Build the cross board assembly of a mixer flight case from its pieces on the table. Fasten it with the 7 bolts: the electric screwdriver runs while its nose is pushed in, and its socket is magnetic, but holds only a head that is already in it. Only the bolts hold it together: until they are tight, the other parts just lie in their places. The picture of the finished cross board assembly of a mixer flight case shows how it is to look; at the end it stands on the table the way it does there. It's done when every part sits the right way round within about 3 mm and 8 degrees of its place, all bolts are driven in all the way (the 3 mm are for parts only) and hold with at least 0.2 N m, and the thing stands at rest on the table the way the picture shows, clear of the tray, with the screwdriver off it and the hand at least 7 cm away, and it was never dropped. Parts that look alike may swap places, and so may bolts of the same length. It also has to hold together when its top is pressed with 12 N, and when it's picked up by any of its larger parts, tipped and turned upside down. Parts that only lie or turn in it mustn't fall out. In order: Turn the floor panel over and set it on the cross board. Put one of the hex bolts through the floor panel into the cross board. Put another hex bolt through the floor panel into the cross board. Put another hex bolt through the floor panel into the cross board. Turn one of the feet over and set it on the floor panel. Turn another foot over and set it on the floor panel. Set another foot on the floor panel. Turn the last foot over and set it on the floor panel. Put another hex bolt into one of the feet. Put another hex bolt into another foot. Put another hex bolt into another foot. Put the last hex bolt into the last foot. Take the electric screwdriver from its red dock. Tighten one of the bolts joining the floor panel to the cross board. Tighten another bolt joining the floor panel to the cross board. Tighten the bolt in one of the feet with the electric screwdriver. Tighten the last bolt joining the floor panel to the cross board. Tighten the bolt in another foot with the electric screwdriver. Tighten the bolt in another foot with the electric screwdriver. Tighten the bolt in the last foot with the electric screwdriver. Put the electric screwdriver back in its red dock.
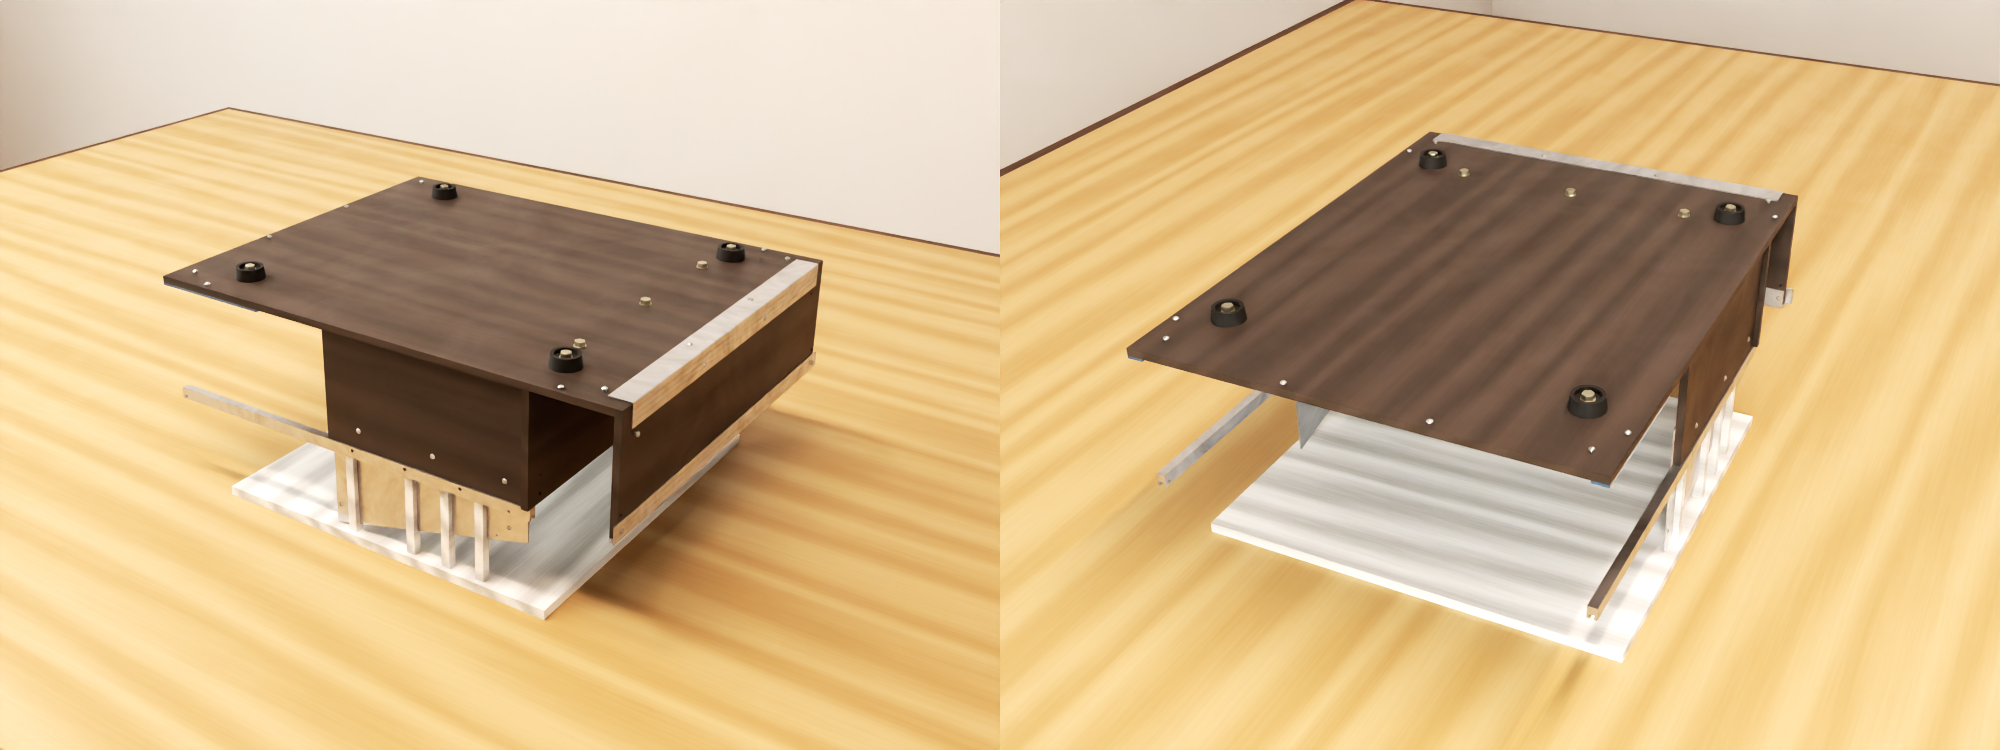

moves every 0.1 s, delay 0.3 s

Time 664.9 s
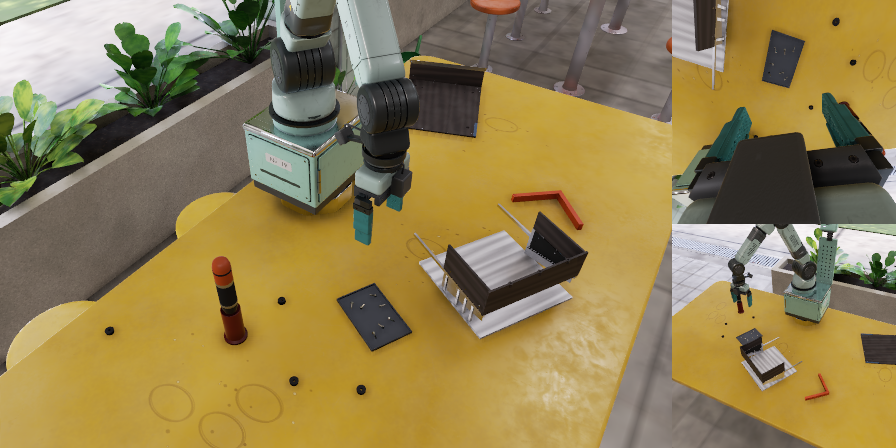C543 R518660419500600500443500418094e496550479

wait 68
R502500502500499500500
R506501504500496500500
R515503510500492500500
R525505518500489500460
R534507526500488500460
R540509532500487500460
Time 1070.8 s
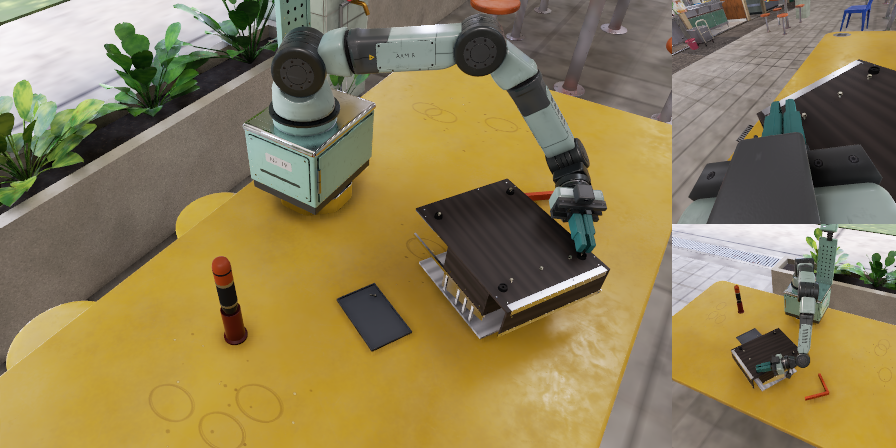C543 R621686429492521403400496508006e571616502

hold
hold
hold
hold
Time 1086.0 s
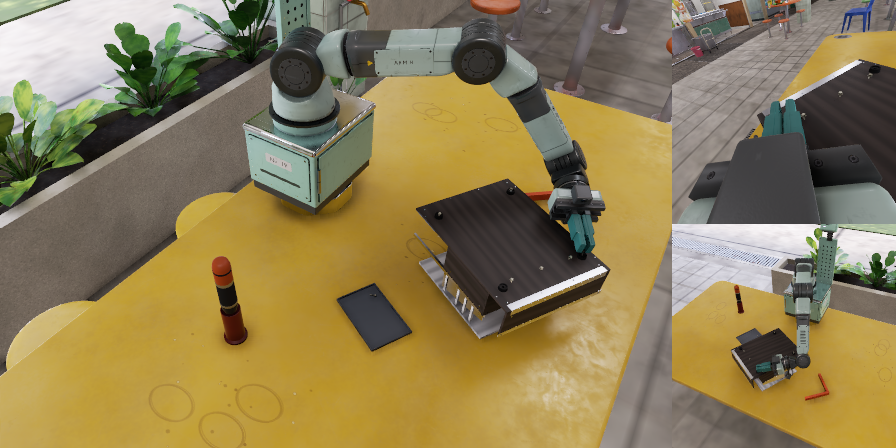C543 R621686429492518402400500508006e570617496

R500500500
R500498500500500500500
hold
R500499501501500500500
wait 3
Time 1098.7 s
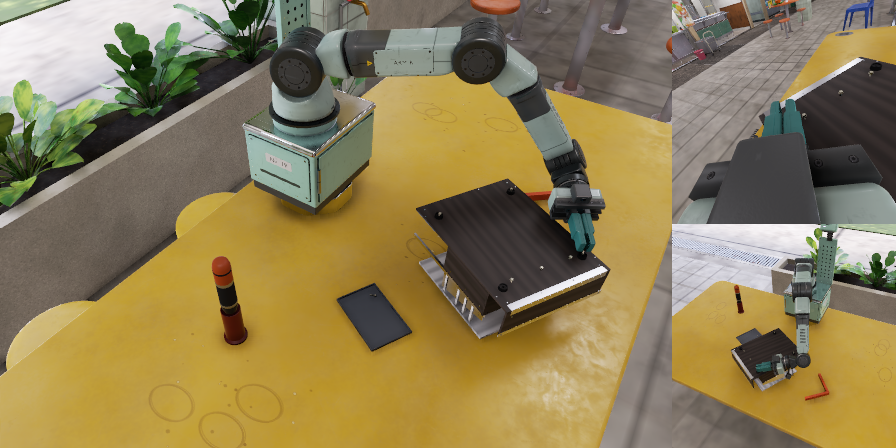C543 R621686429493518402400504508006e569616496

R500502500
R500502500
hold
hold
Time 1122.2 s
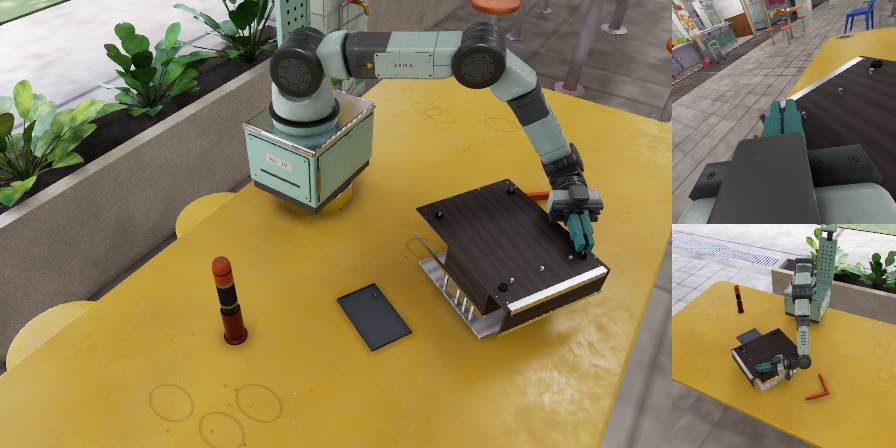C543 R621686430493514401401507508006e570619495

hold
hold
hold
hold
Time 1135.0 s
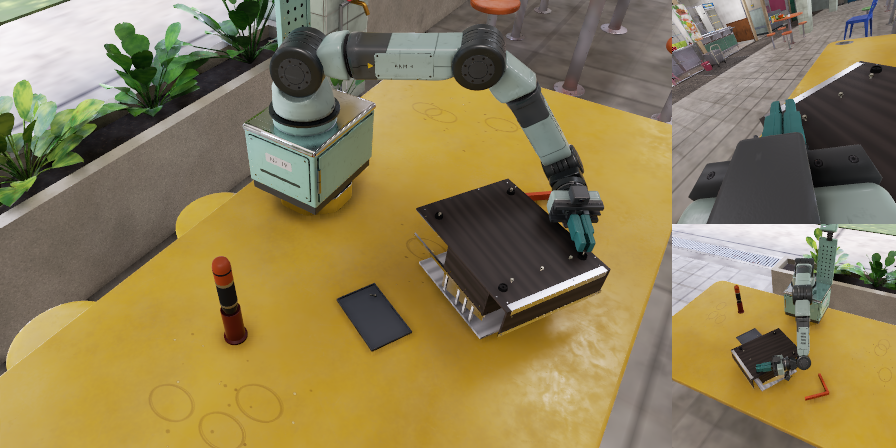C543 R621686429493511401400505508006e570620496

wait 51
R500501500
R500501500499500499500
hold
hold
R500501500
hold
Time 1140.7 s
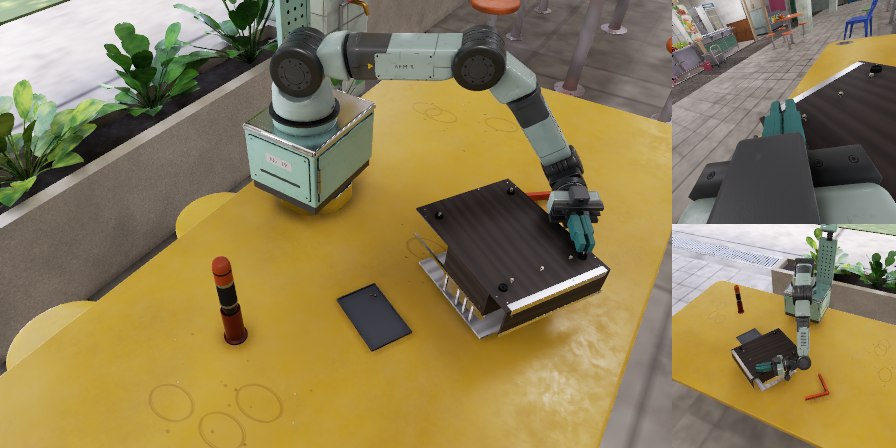C543 R621686429493511401400506508006e570620496

R500502500
hold
hold
R500501500
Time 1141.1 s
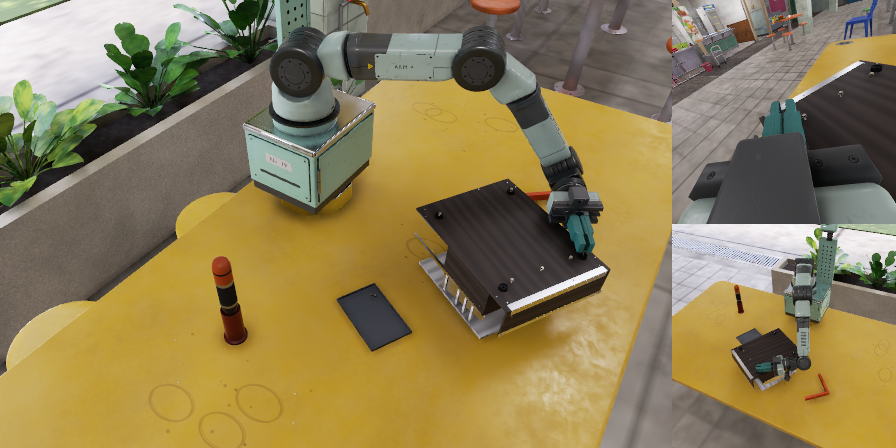C543 R621686429493510401400506508006e570620496

hold
hold
hold
hold
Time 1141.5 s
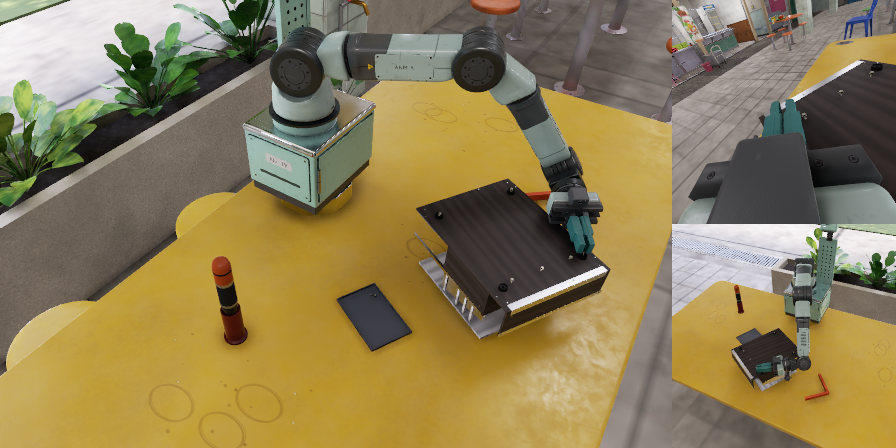C543 R621687429493510401400506508006e570621496

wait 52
R500501500
R500502500500500500514
R500502500500500500509
hold
hold
hold
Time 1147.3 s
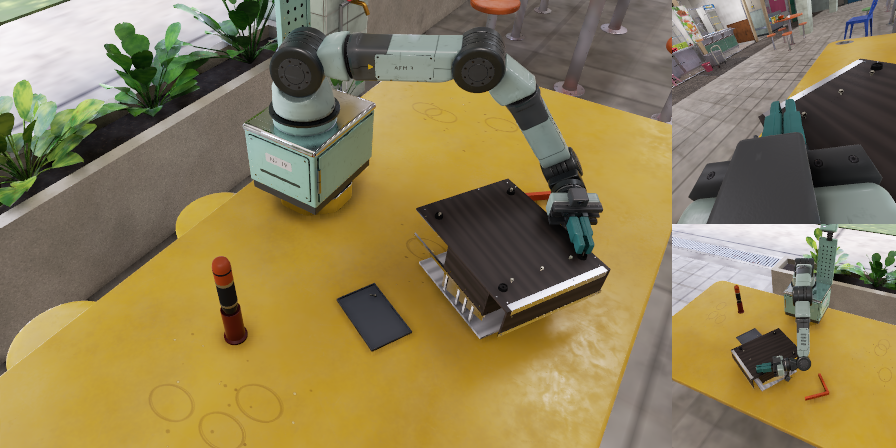C543 R621687429493510401400506508010e570621496

hold
R500497500
R499492500501501500500
R497485500504503499500
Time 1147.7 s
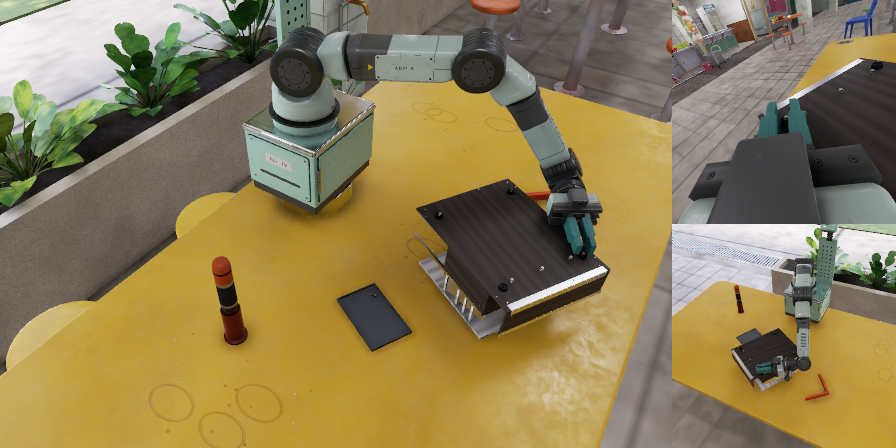C543 R621687429493510401400506508015e570622496

R493479500507507499500
R489477500510510498511
R483481500513511497500
R479485501514512496500
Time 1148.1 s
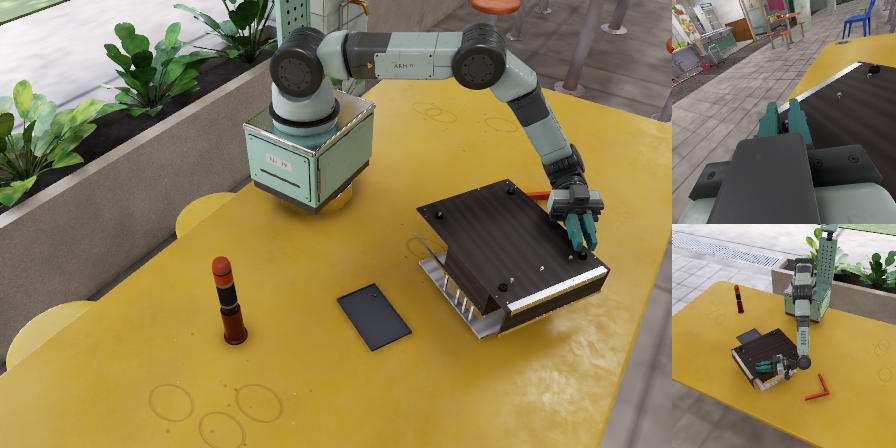C543 R621684429491513401401506510015e570618495

R477490501514513496500
R475494501513513496500
R473496501513513495500
R472497502513513494500
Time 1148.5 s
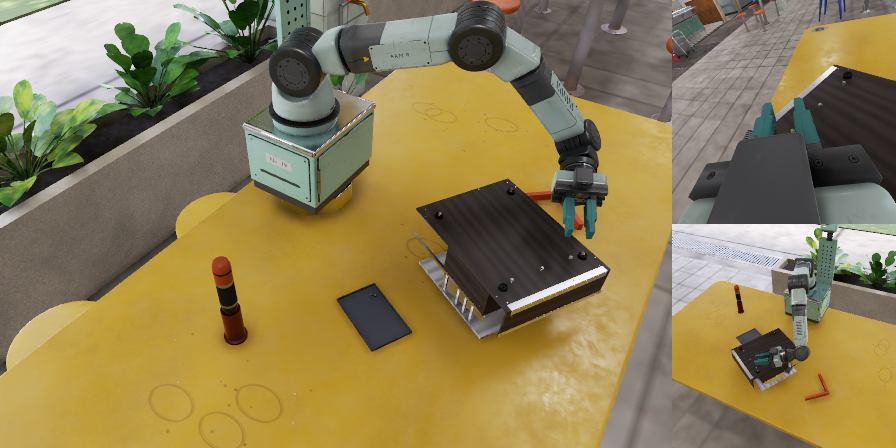C543 R614676429478530407404507525026e565606491

R472500502513513493500
R471502502513513493500
R470503502513513492500
R471503503512513492500
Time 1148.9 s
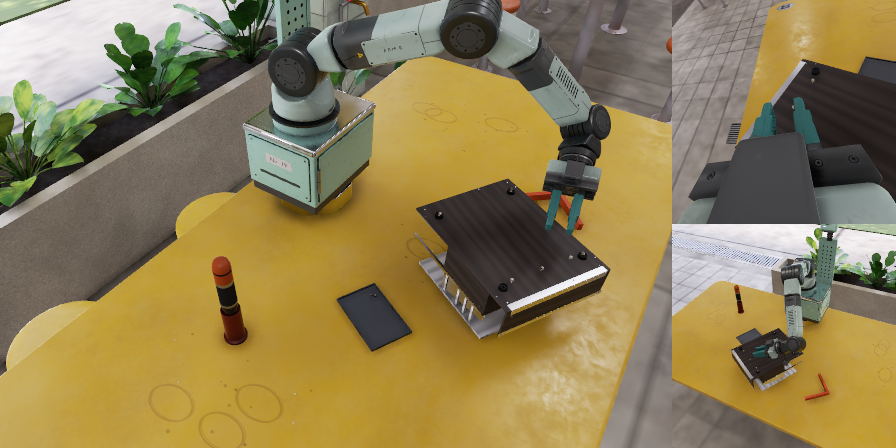C543 R603674430465548420410507544026e560597484

R471504502511513491500
R471506502511513491500
R471507503511513490500
R471508503510513490500
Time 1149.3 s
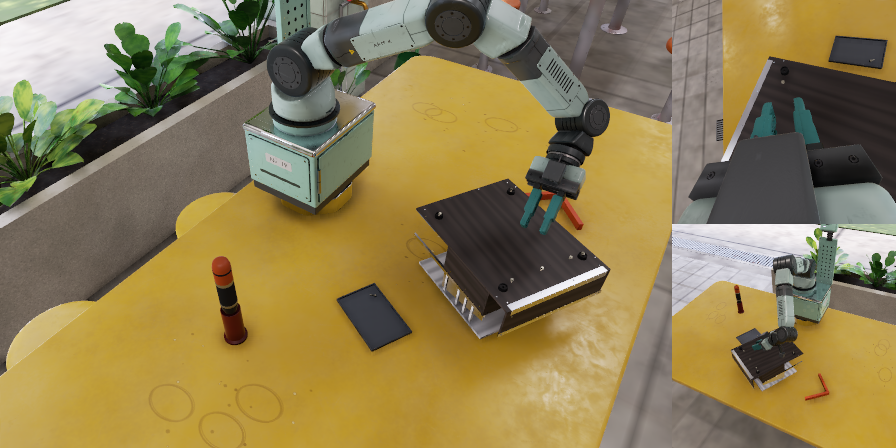C543 R591675431458565437421507561026e551588477

R471508502510513489500
R471508502509513489500
R472509502509513489500
R472510502508513488500
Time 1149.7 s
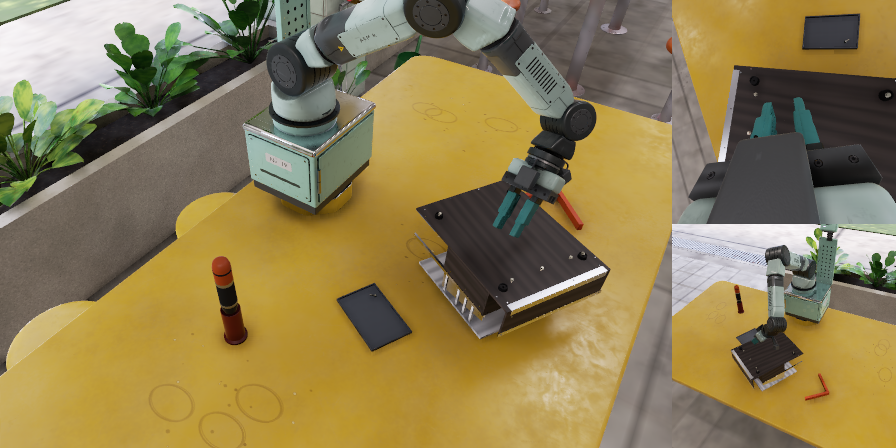C543 R579678432458580456434507575026e541581470

R472511502508513488500
R473511502507512487500
R473511501506512487500
R472512501506513487500
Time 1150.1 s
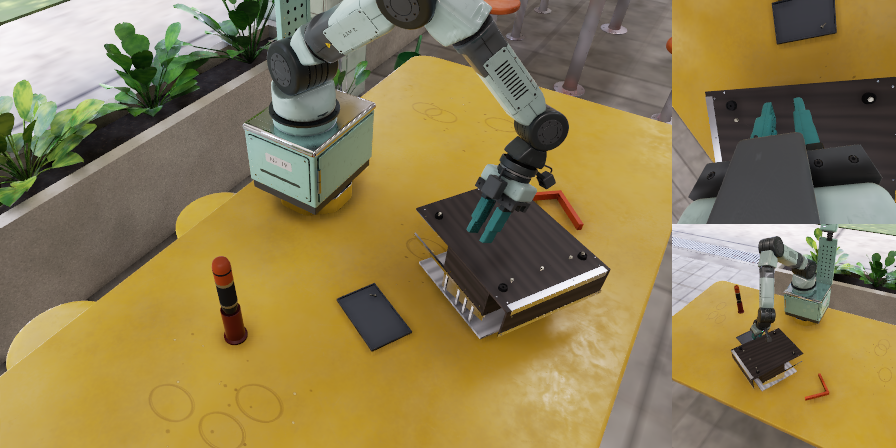C543 R567682433466590474451506587026e529574464

R472513501506513487500
R473514501505513486500
R475514501504512486500
R474515500503513486500
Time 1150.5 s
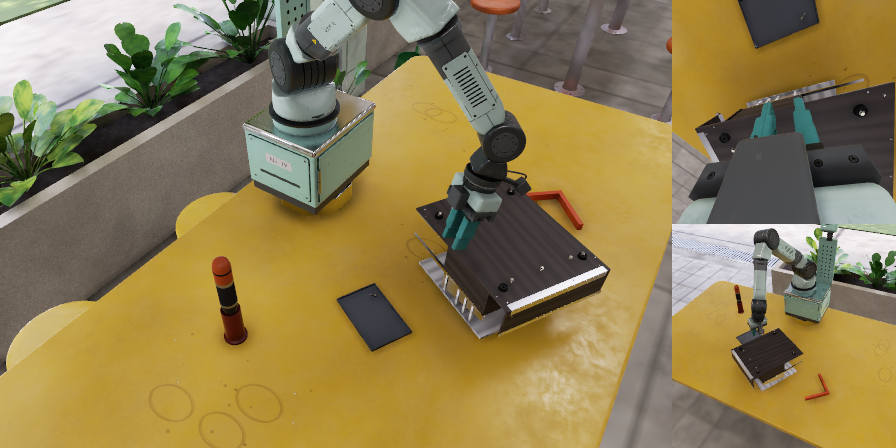C543 R556687433480597488468505595026e516570460

R475515500502512486500
R475516500502513485500
R476517499501513485500
R477518498500512486500
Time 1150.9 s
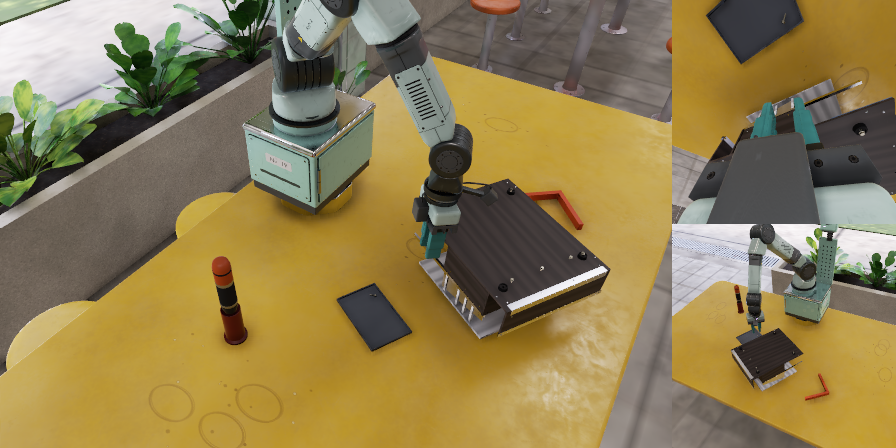C543 R545693433498600496487504599026e504567456

R477519499500512486500
R480520499500512486500
R480523499499513485500
R483524498498513485500
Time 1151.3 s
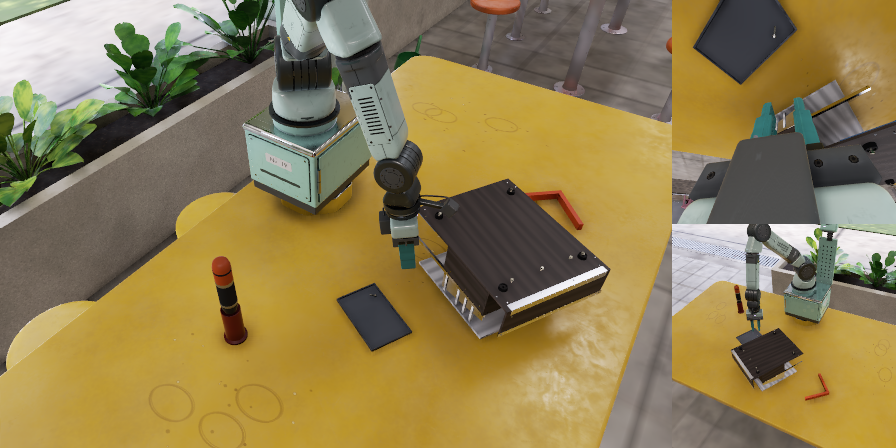C543 R536699433516599496504503600026e494568452

R486524498497512487500
R489523498497510489500
R492521498497508491500
R495517498498507493500
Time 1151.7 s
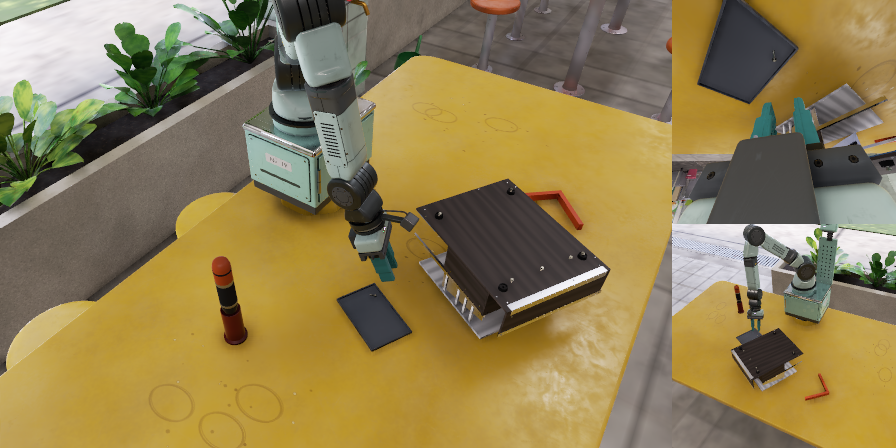C543 R527709432537592490525501597026e489575445

R498512499498505495500
R499506499
R500503500
hold
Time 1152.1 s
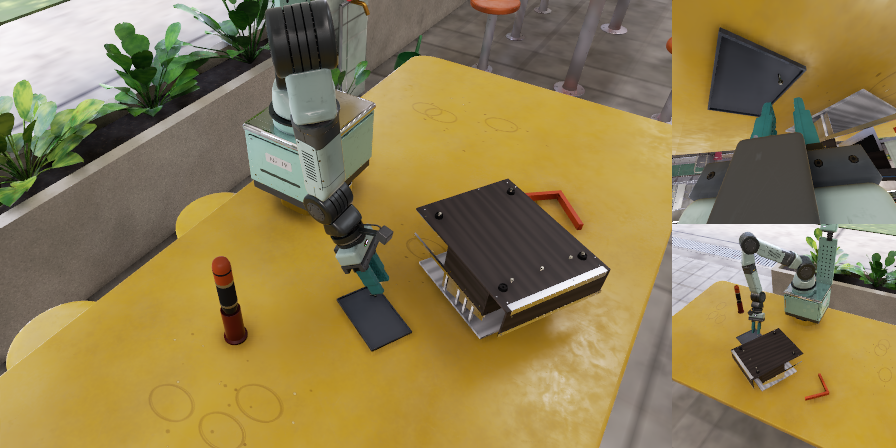C543 R523718431547586481537500593026e487586438

hold
hold
Re541498506
hold
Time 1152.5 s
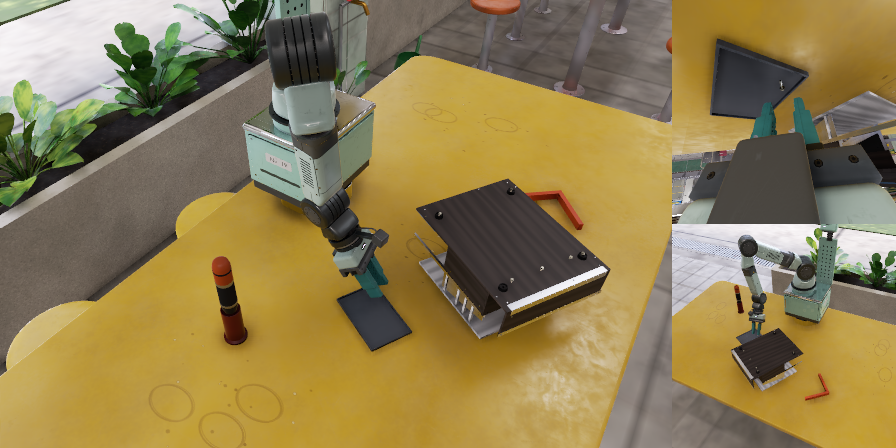C543 R523720431549585479539500592026e487589436

hold
hold
hold
hold
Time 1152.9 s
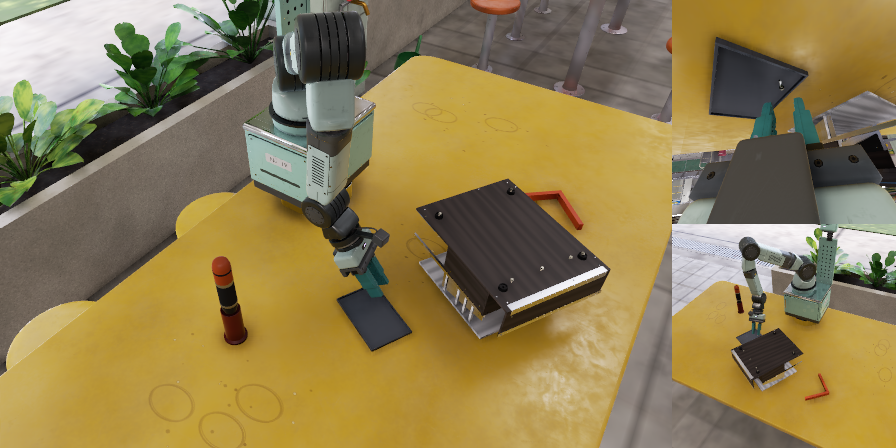C543 R523719431549585479539500592026e497588438

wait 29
R500500500500500500485
R500503500
R500506500
R500510501
R500512500
R500511500500501500500
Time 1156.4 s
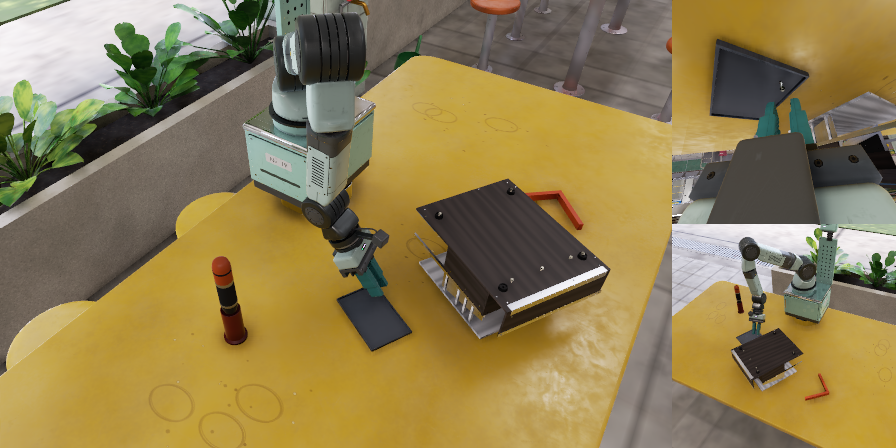C543 R523720431549585479539500592012e497589438

R500506500
R500503500
R500501500
hold
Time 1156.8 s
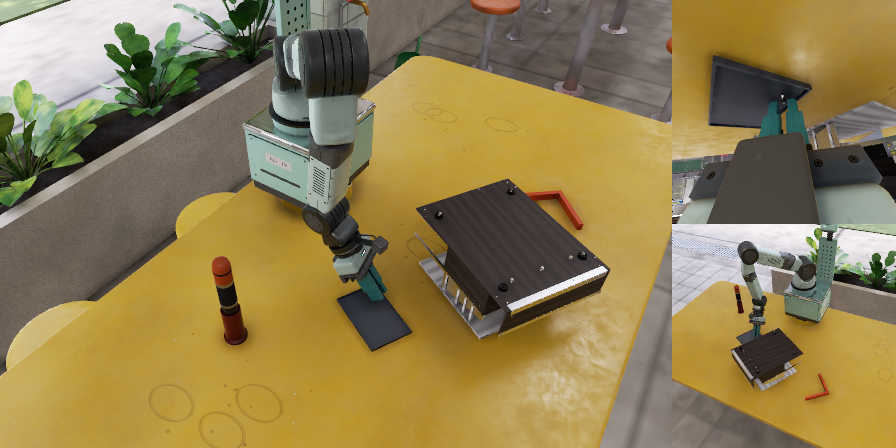C543 R523725431549585479539500592011e498593435

R500500500500500500489
R500500500
hold
hold
hold
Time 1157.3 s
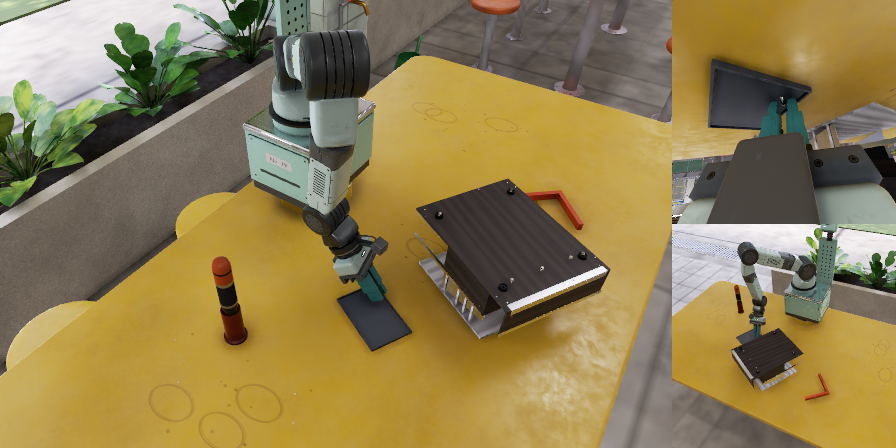C543 R523725431549585479540500592011e499594435

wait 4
Re534503507
hold
hold
R499500499500500500500
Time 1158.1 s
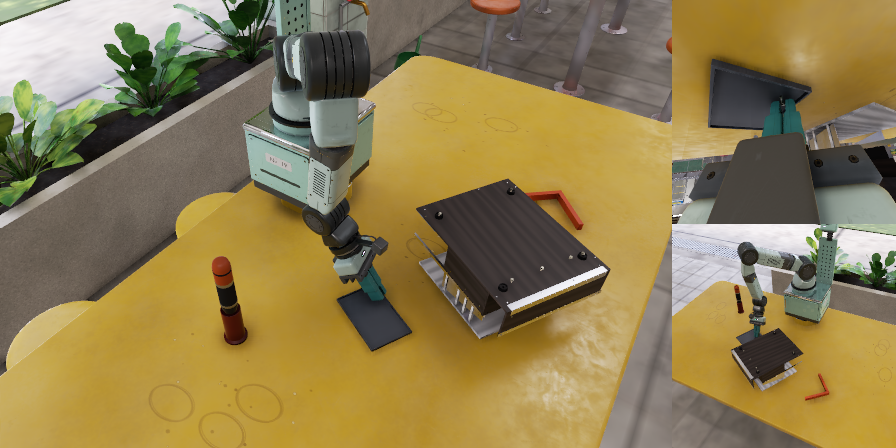C543 R523725431549585479540500592006e499594435

R500500500
hold
hold
hold
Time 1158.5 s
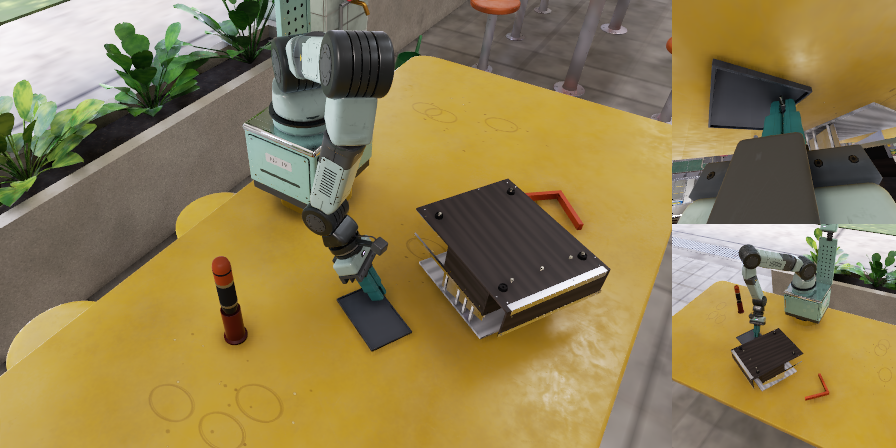C543 R523725431549585479539500592006e507595437

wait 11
R500498500
R501493500500499499500
R503486499499498497500
R507479497497495493500
R513475495496492490500
R519473492495490488500
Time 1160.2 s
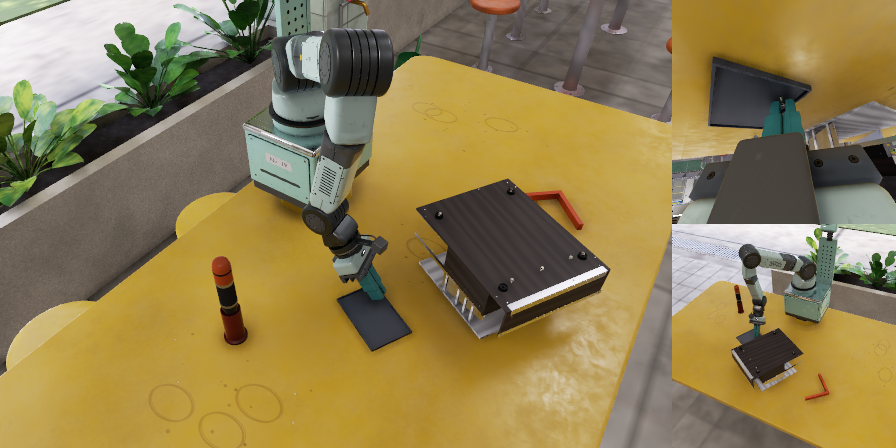C543 R523724431549585479539500592006e507594437

R522474491495490486500
R525474490495489485500
R527475489496489484500
R528476488497489484500
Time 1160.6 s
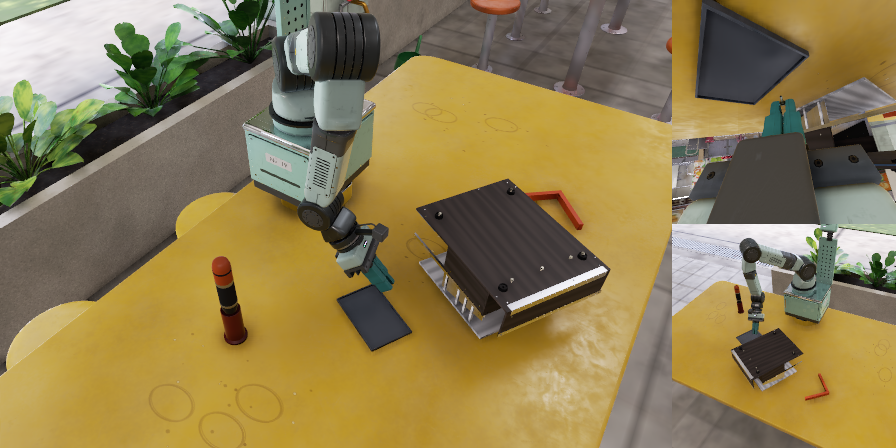C543 R528714429561577480530501596006e501588439

R528477489498489485500
R528477489498489485500
R529477489498489484500
R529478489499489484500
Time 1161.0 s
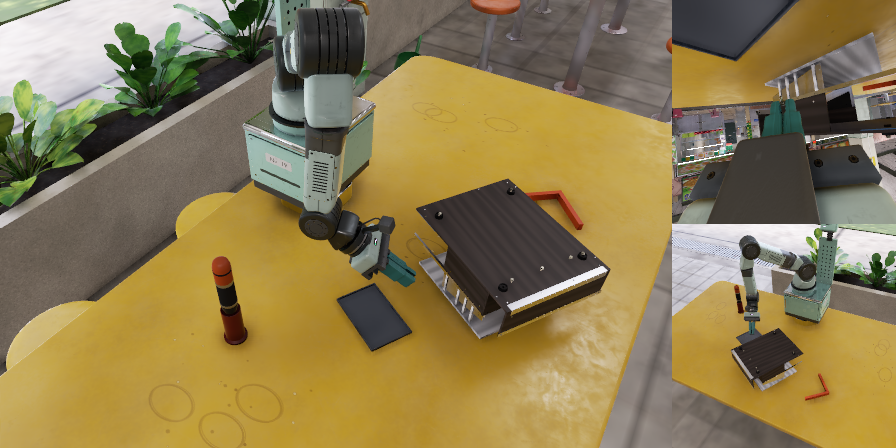C543 R539704425579560487515501599006e496587438

R528479488499489485500
R527480488500490485500
R528481489501489484500
R528482490502489484500
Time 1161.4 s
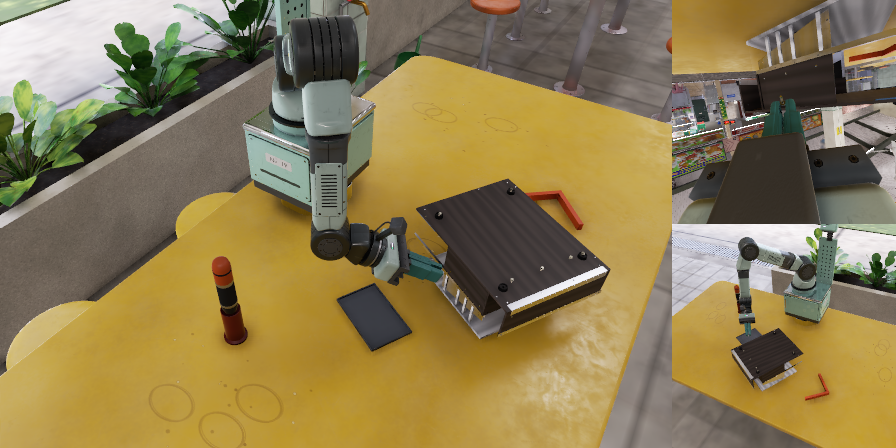C543 R551694421591541500499502600006e495590436

R526483490502489484500
R525485490502490484500
R524487490503490485500
R522489491504490485500
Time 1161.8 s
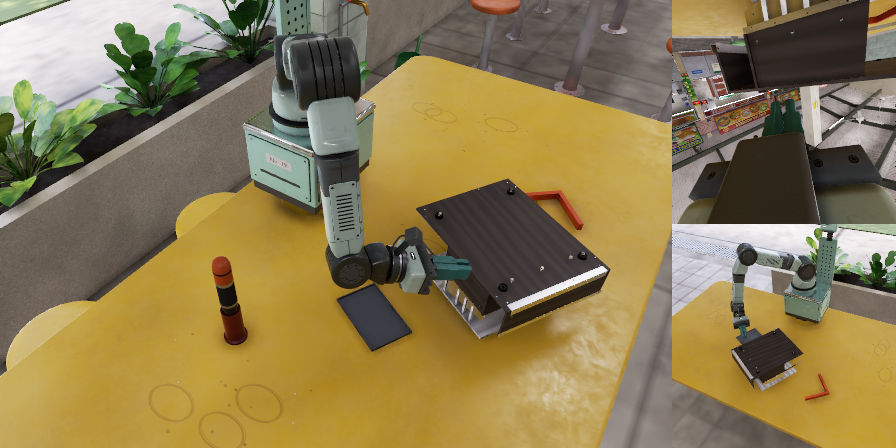C543 R563686416597521516483503599006e496598433

R519493492504490486500
R516498493504490487500
R512503495504492489500
R506508498504494492500
